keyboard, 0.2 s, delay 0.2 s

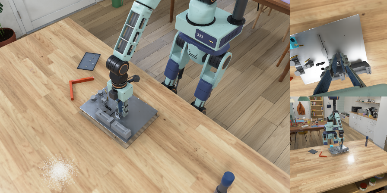R -107 927 717, 0 100 -1, 76 0 -65, 15. Base. Camera 1765, 0 75 66, 100 0 0

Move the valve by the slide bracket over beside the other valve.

> d1 r13 w1 x15
